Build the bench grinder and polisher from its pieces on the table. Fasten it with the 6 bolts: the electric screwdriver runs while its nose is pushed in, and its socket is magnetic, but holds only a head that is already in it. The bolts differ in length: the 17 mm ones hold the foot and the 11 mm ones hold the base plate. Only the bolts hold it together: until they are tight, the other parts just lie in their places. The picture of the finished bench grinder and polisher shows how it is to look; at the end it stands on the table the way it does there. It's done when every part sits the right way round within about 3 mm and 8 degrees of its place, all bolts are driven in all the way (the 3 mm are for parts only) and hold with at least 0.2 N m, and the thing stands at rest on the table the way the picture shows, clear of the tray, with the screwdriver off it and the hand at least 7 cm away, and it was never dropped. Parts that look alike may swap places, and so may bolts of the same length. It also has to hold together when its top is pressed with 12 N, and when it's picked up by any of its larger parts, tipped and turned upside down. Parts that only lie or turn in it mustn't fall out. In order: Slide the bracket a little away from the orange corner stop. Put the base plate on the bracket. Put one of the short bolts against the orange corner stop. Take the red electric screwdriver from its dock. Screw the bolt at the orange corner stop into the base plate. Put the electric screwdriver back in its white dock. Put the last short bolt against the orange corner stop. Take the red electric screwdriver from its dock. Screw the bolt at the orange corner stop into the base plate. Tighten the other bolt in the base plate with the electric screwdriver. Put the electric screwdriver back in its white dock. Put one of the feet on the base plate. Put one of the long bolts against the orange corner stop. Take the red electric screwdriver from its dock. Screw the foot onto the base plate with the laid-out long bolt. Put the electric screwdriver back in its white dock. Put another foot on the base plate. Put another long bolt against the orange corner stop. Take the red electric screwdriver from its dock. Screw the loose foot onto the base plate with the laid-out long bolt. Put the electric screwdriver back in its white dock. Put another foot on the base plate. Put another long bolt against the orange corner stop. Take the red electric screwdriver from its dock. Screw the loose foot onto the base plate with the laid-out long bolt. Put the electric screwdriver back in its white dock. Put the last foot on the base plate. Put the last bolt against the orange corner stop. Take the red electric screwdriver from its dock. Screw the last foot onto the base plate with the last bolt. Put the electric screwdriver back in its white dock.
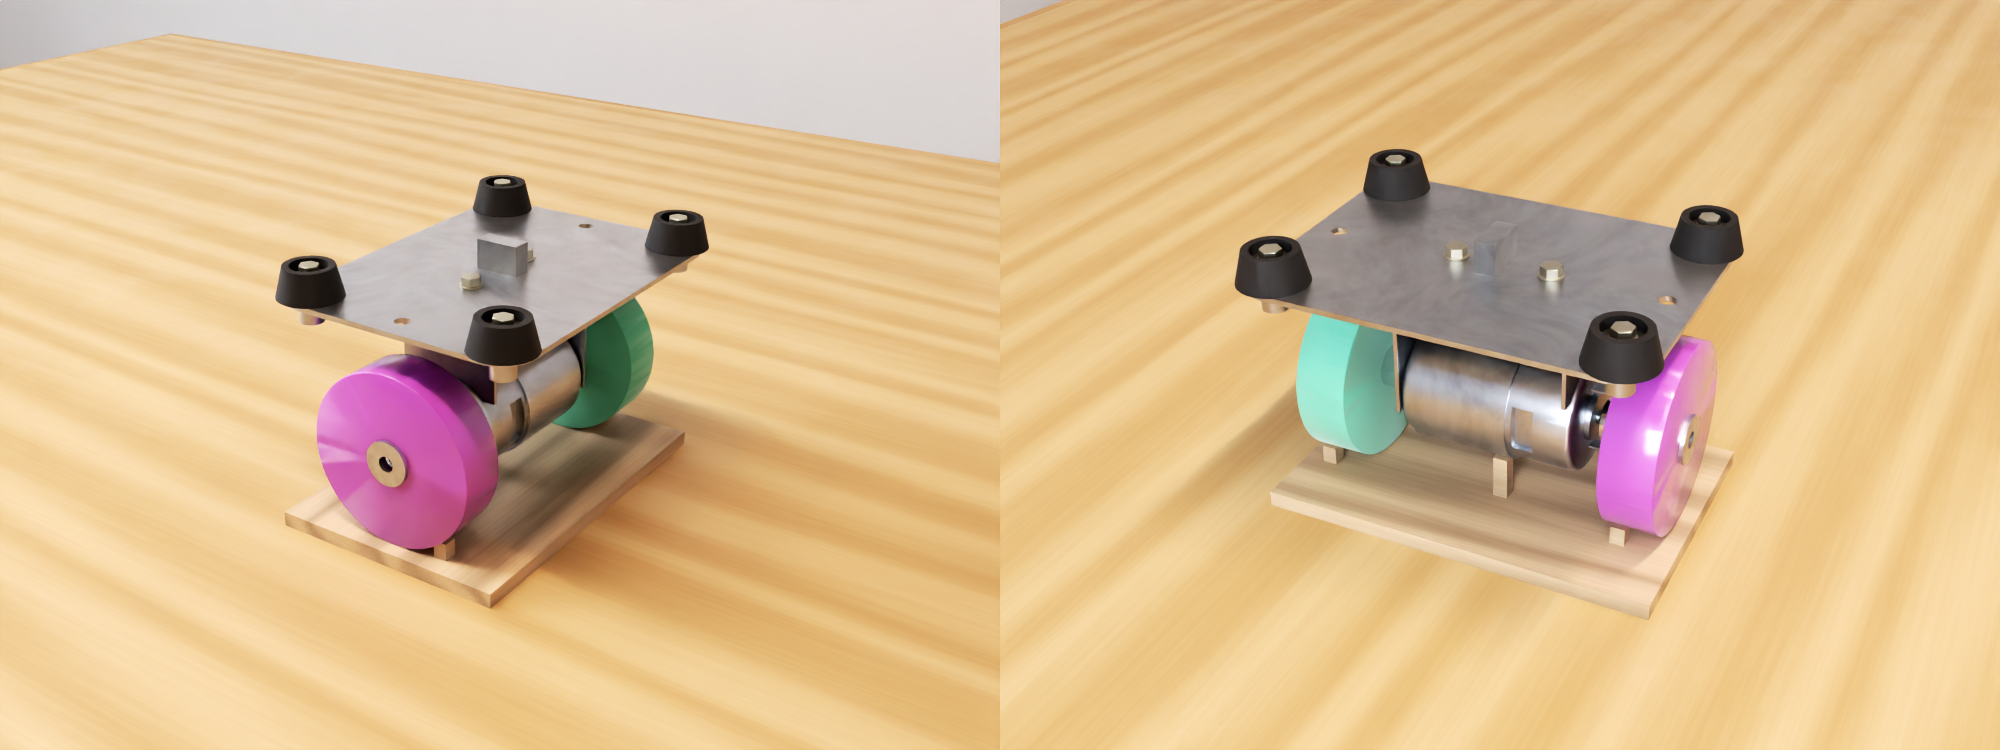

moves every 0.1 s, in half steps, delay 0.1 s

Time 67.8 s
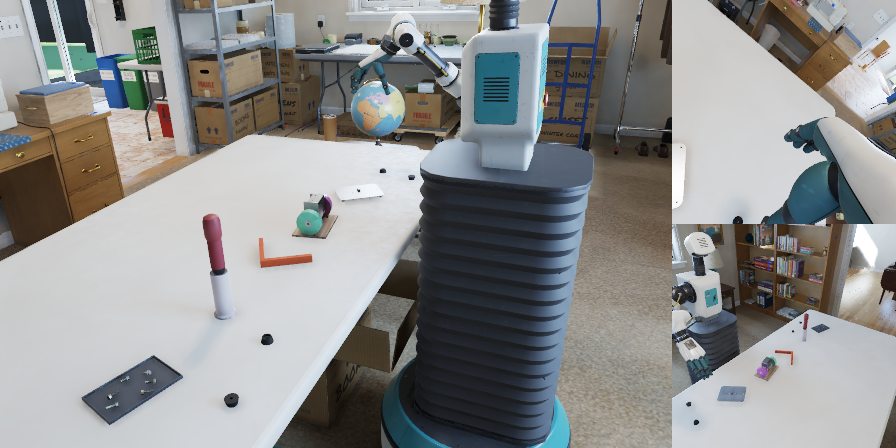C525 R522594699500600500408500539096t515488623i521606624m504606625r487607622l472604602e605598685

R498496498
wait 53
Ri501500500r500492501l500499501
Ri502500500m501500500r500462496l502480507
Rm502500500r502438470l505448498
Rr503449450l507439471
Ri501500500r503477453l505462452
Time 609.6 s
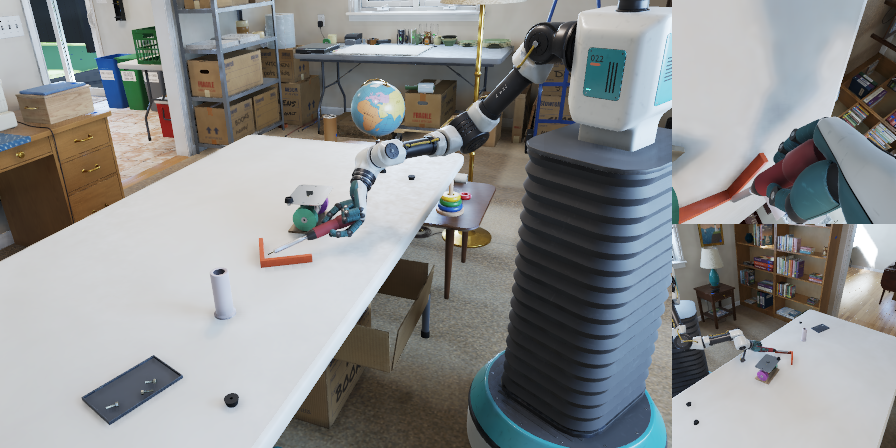C525 R489654572414527456551559437023t517531624i524568625m506570625r490543556l478542551e591613638

hold
hold
hold
Rt499516495
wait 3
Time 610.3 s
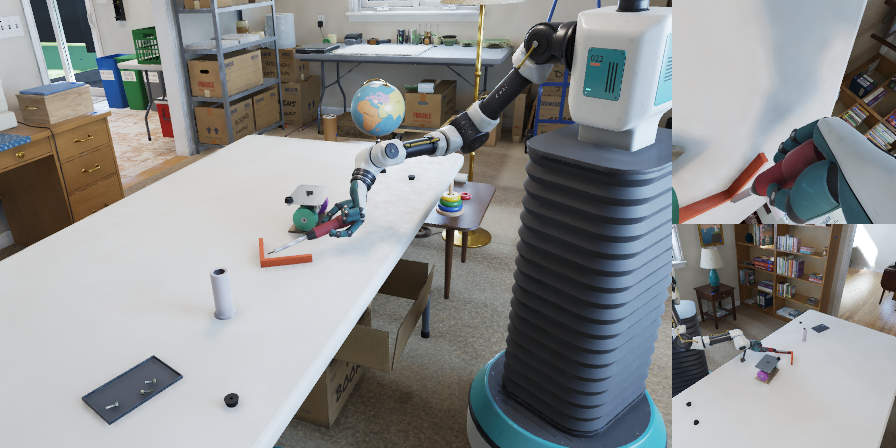C525 R489654572414527456551559437023t516531623i524568625m506570625r490543556l478542551e591613638

hold
hold
hold
hold
Rt499516495
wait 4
Rt499516494
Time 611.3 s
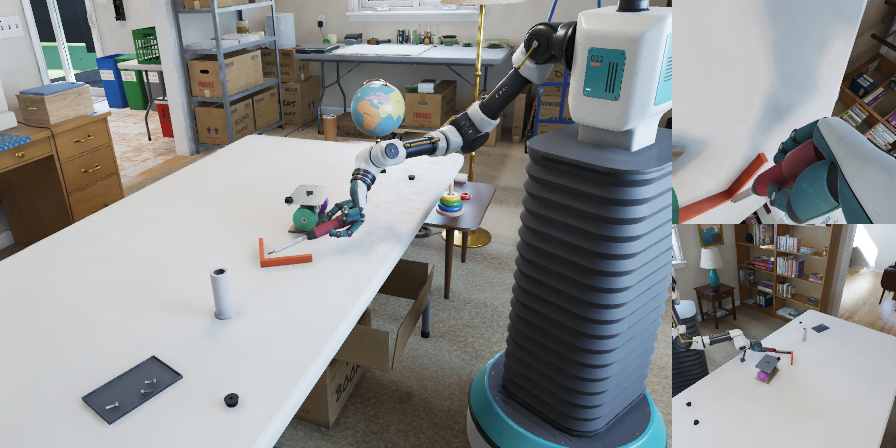C525 R489654572414527456551559437023t516531623i524568625m506570625r490543556l478542551e591613638

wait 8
Rt499516495
hold
hold
hold
hold
hold
R502492498
R502488500
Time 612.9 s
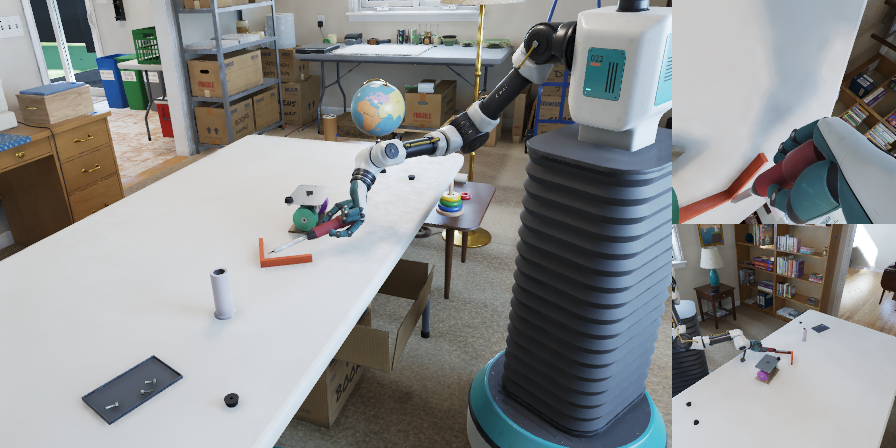C525 R489654572414527456551559437023t515531623i524567625m506570625r490543556l478542551e591613638

R502480500
R502472500
R496462499498504498500
R487456502497510495500
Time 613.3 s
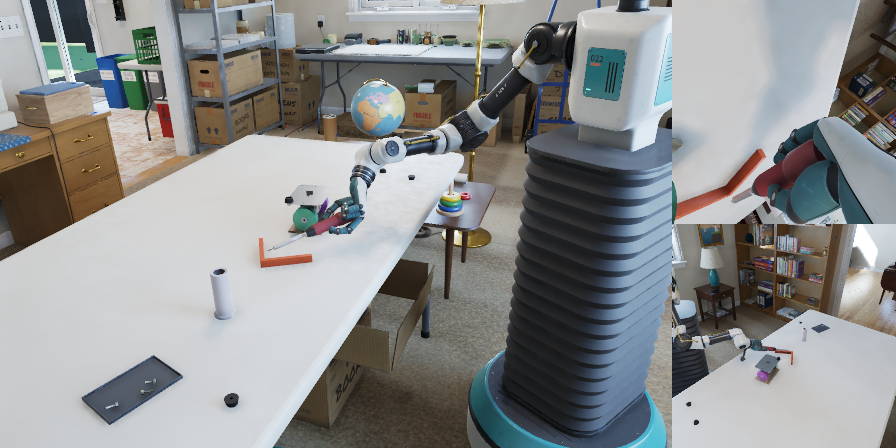C525 R488650572414527457551559437023t515531623i524567625m506570625r490543556l478542551e590612640

R475448501494518491500
R464446505493526486500
R455440509491534484500
R453440513489540482500
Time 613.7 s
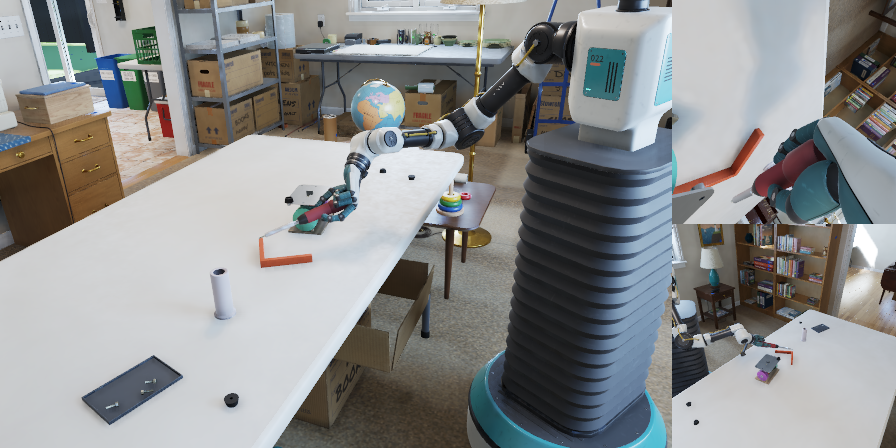C525 R482640574411533468545552427023t515531623i524567625m506570625r490543556l478542551e585610638

R453438513486544481500
R458440514484546480500
R462442517484546480500
R466446518484544480500
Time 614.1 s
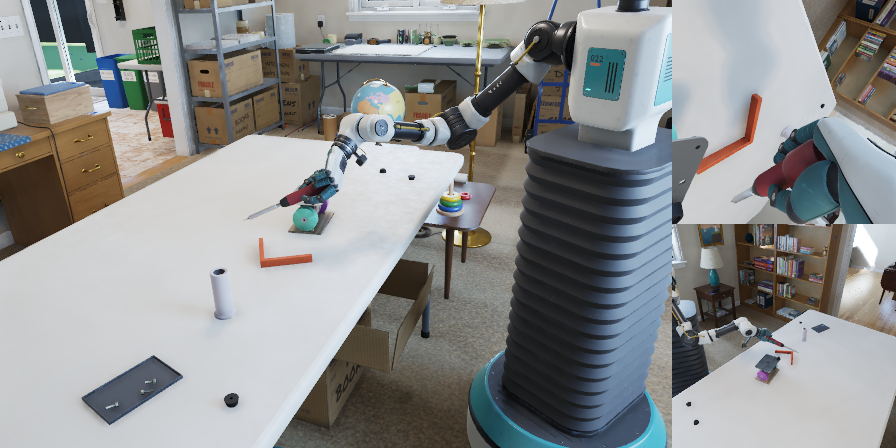C525 R472629578411544493526538411023t515531623i524567625m506570625r490543556l478542551e579608631

R468448518481544482500
R474450519481544484500
R478452520481544484500
R482452521480546486500
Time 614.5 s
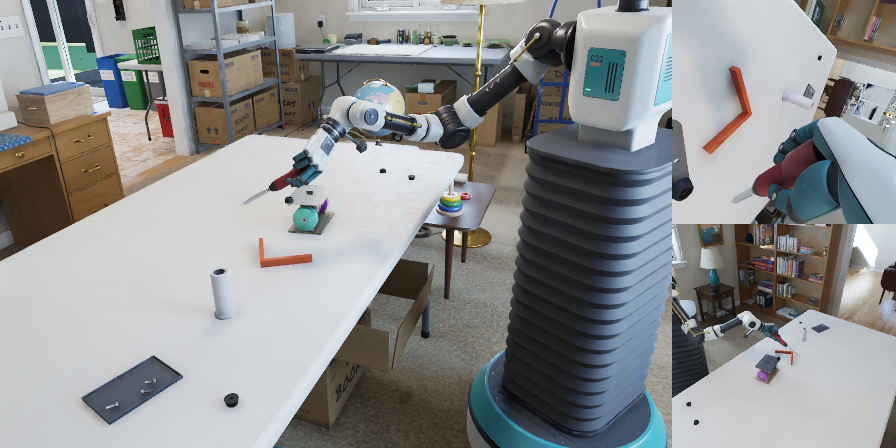C525 R465620583419557514500524403023t515531623i524567625m506570625r490543556l478542551e573605626

R484456519478546485500
R486460518478544485500
R486460518478544487500
R488462518478544489500t500516495
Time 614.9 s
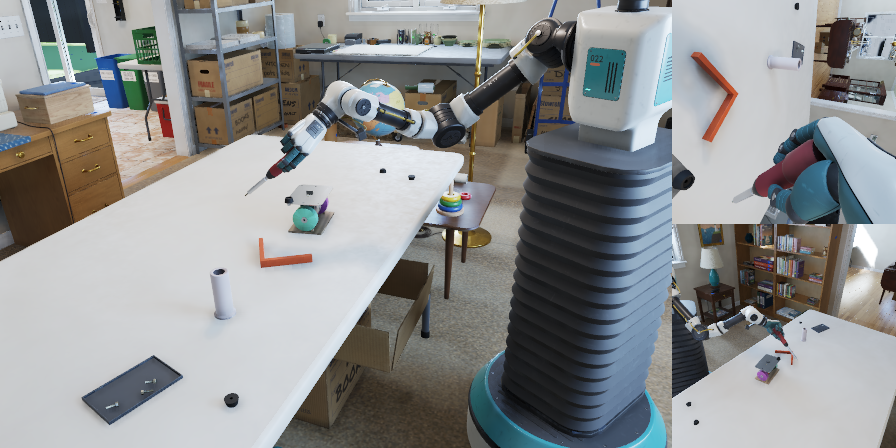C525 R461613588433569529470510405023t515531623i524567625m506570625r490543556l478542551e569602620

R491464516478544489500
R493464513478544489500
R496468511478544489500
R495470513477544491500
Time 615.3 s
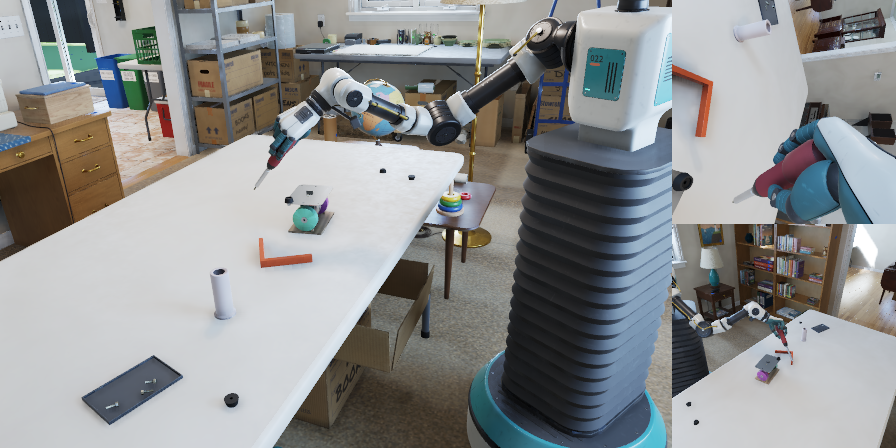C525 R459607592450579535441499419023t515530623i524567625m506570625r490543556l478542551e565598615

R495470513477544493500
R498470512477546493500t501517495
R498472510477546493500
R500472510479544494500t501517494
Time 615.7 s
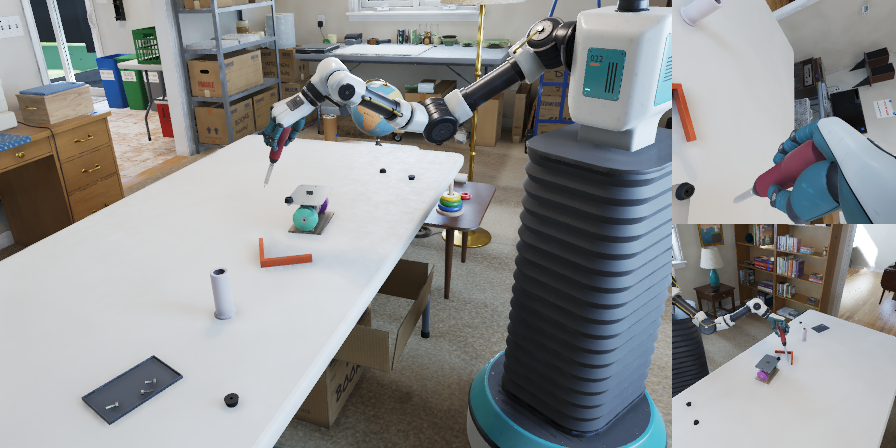C525 R458603595467588534418491444023t515530624i524567625m506570625r490543556l478542551e562595610

R500472510479544494500
R502474509478546496500
R503476507478546498500
R503476507478546498500
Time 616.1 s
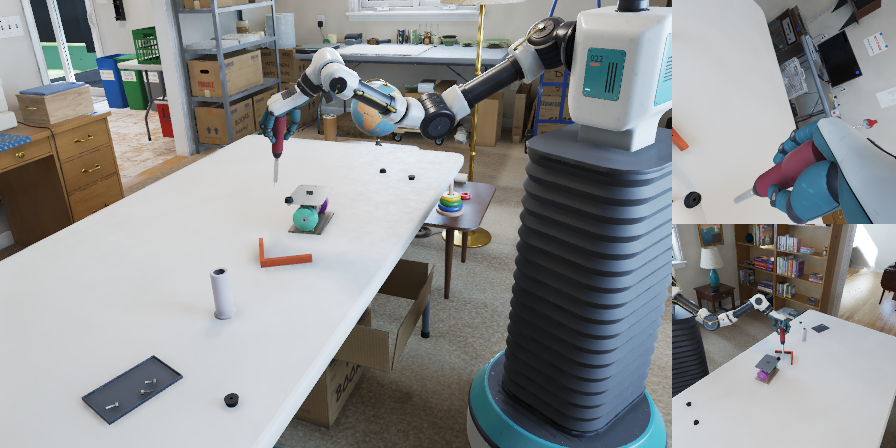C525 R458599596481594527404488475023t515531623i524567625m506570625r490543556l478542551e560591605

R505476507480548498500
R505478505482548498500
R505478503482548500500
R507476506482546500500
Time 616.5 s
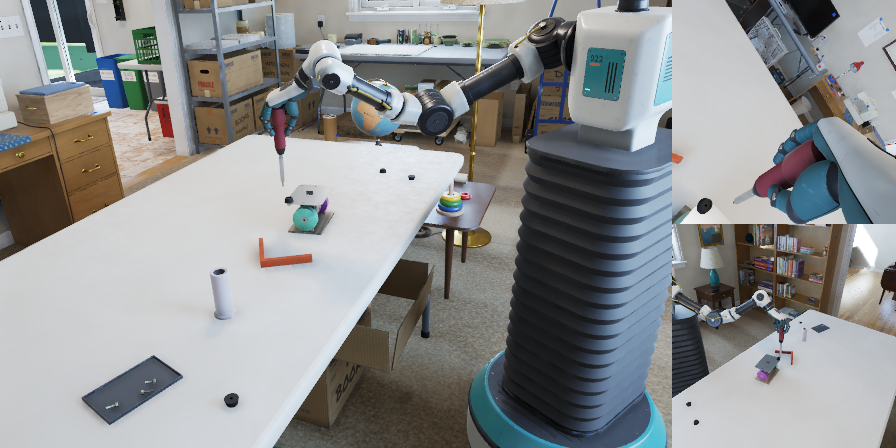C525 R459595597490598517401488512023t515531623i524567625m506570625r490543556l478542551e557586600

R509478504483546503500
R509480504483548503500t502517495
R508486502485544503500
R508490502489536504500
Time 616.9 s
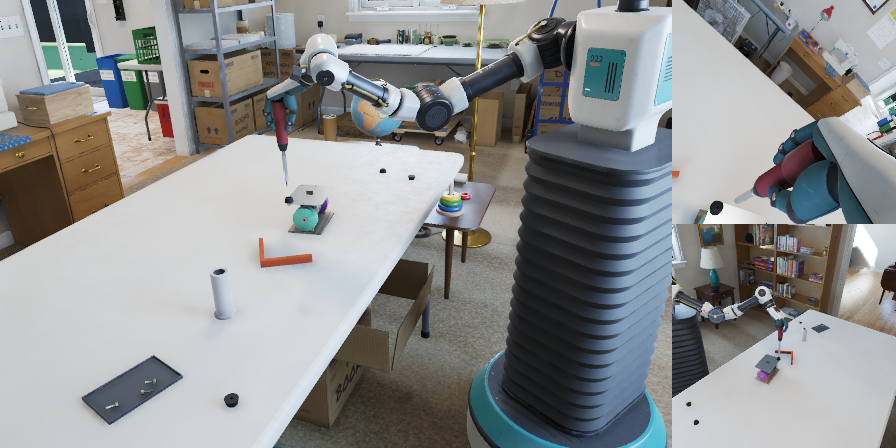C525 R460592598493600507411491545023t515531624i524567625m506570625r490543556l478542551e556582596

R508500500493528503500
R506508501496518501500
R506516501498510500500
R504518501
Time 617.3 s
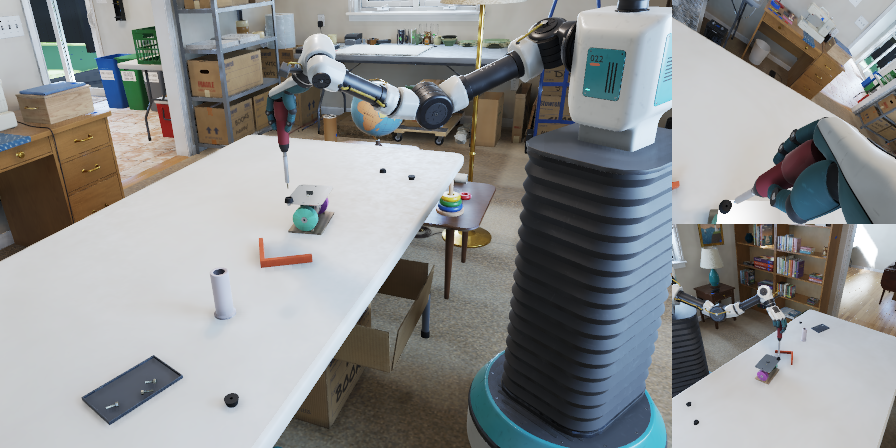C525 R460594598492600503421492561023t515531624i524567625m506570625r490543556l478542551e556582594

R504514501
R504506501
R504500499
Rt502517494
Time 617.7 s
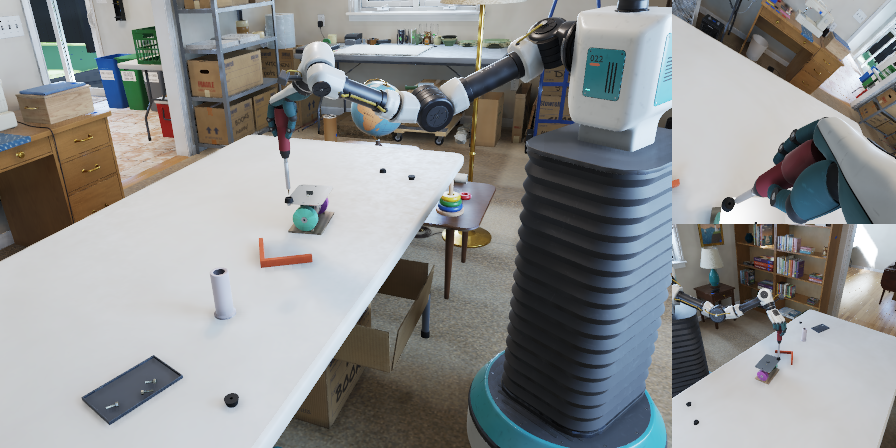C525 R460598598493600503422493562023t515531624i524567625m506570625r490543556l478542551e557584594

hold
hold
hold
hold
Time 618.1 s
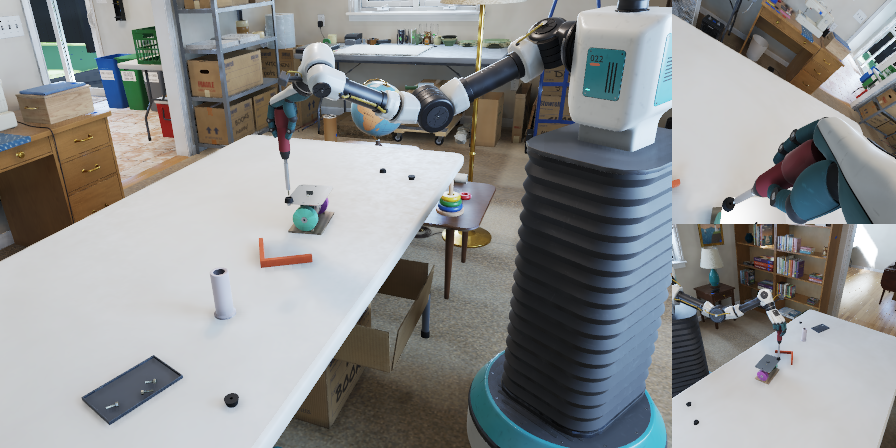C525 R460598598493600503422492562022t516531624i524567625m506570625r490543556l478542551e557584594

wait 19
Rm501490496
Rt501517494
hold
hold
Rm499491497
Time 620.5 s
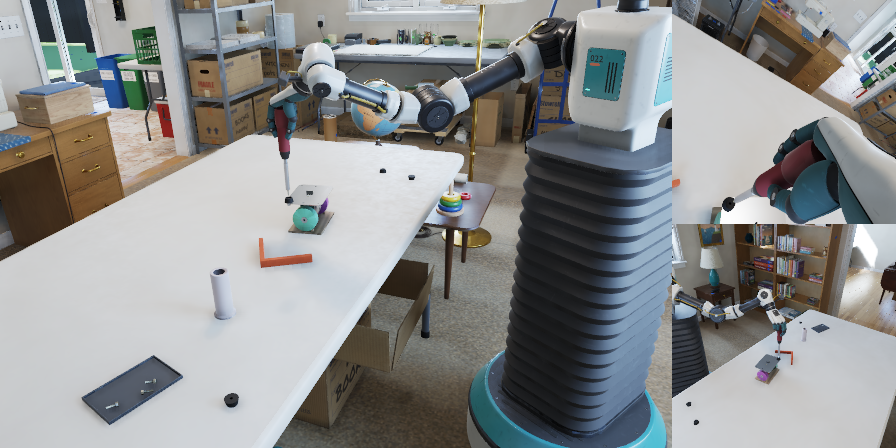C525 R460598598493600503422492562023t515530624i524567625m507569625r490543556l478542551e557584594

hold
hold
hold
hold
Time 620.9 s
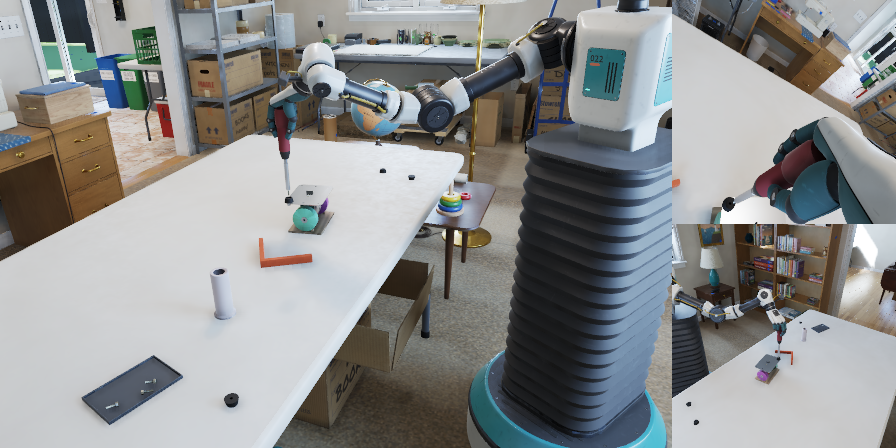C525 R460598598493600503422492562023t515531624i524567625m506570625r490543556l478542551e557584594

Rt502517494
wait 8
R504494499
R504496499
R505498497
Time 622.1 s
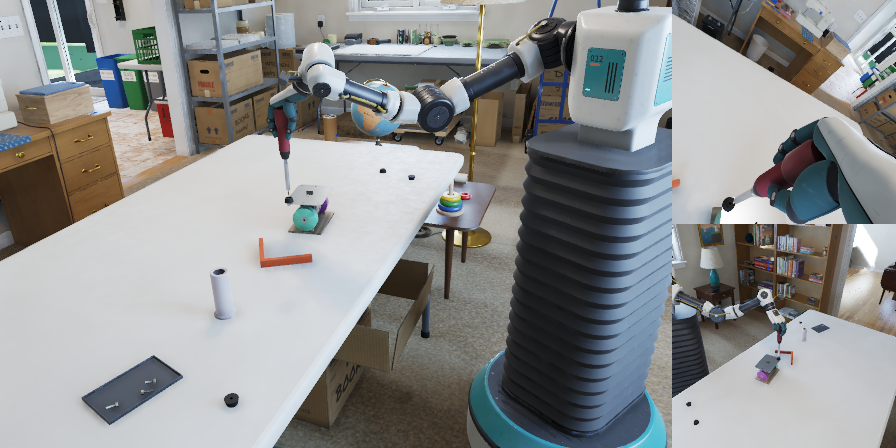C525 R460598598493600503422492562022t516531624i524567625m506569625r490543556l478542551e557584594

R505498497
R505498497
hold
R505496497
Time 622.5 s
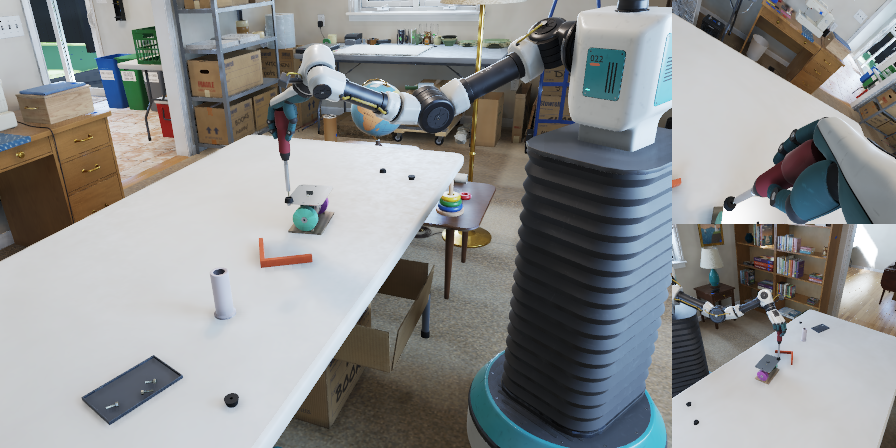C525 R461599597493600503422492562023t516531624i524567625m506569625r490543556l478542551e557584594

R505496497
R505498497
R504498499
R504498501
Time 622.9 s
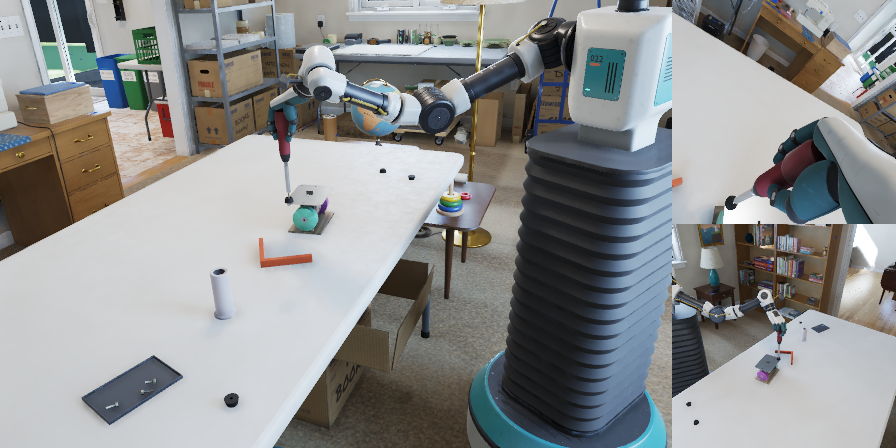C525 R461600597493600503422492562023t516531624i524567625m506569625r490543556l478542551e557585594

R504498501
R504498501
R502498498
hold
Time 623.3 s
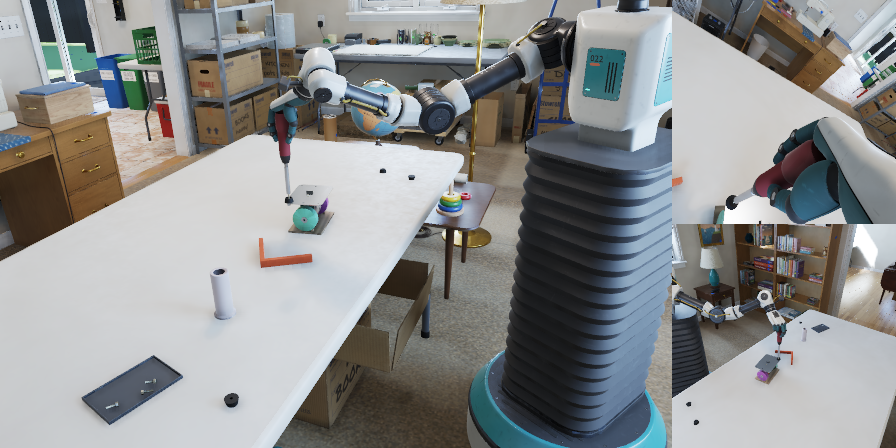C525 R461601597493600503422492562022t516531624i524567625m506569625r490543556l478542551e557585594

R503496496
hold
R502496498
R504496499
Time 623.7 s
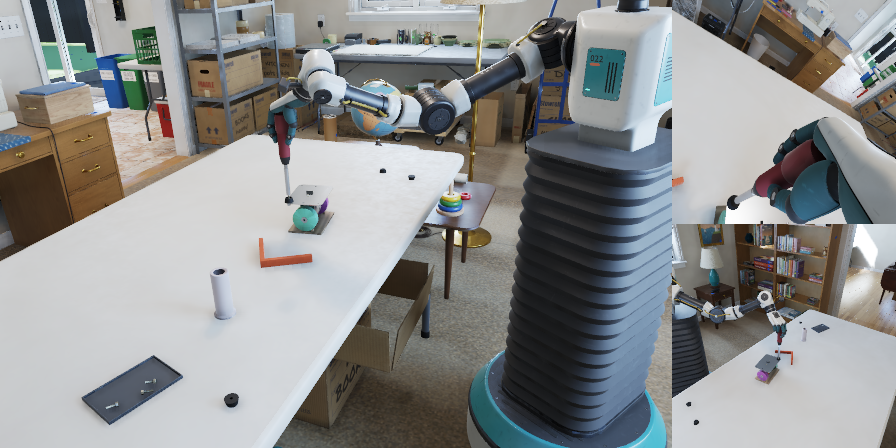C525 R460602597493600503422492562022t516531624i524567625m506569625r490543556l478542551e557585594

R504496499
R504498499
R504498499
R504498499
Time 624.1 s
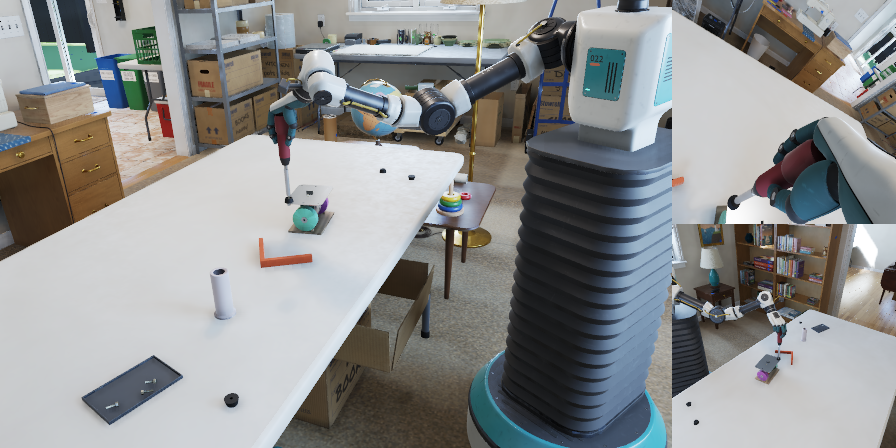C525 R460603597493600503422492562022t516531624i524567625m506569625r490543556l478542551e558585594

R504498499
R504498499
R504498499
R504494501
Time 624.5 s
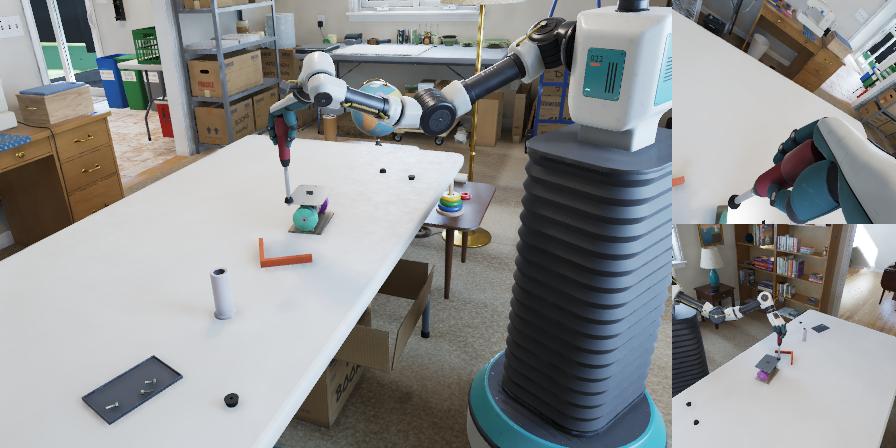C525 R460603596493600503422492562022t516531623i524567625m506569625r490543556l478542551e558586594

Rm500490497
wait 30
R504492499
R504488499
R504486499
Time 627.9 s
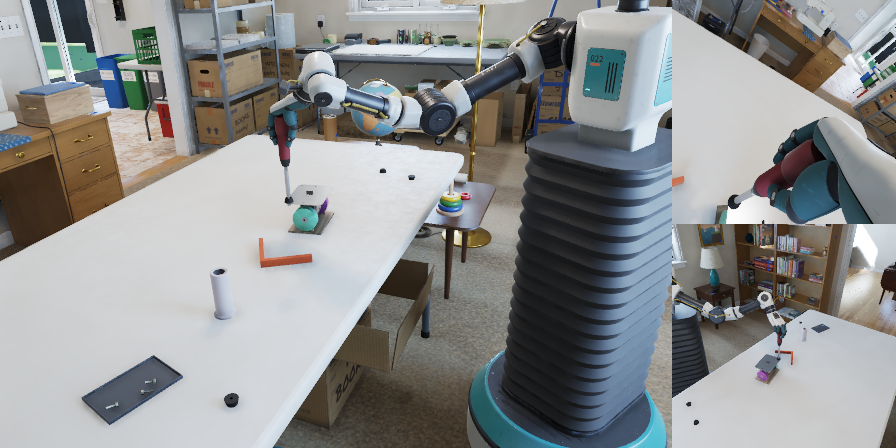C525 R460603596493600503422493562023t516531623i524567625m506569625r490543556l478542551e558586594

hold
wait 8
Rm500490496
R502494500
hold
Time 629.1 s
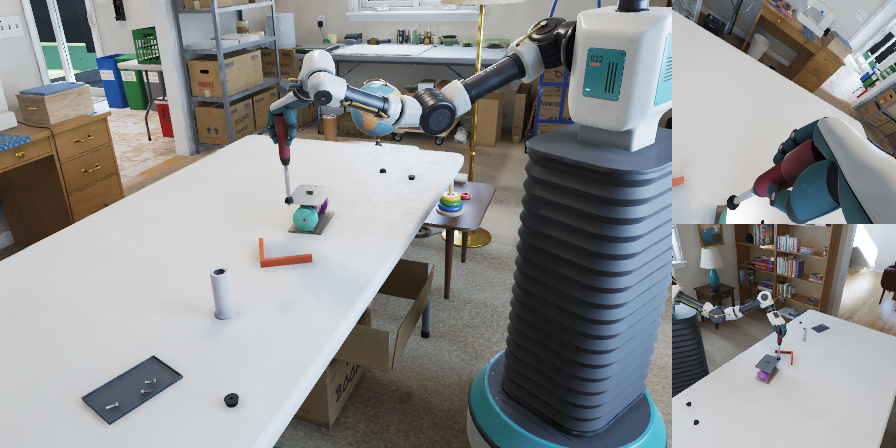C525 R460602596493600503422492562023t516531624i524567625m507569625r490543556l478542551e557585594

R502494502
hold
hold
R504496499
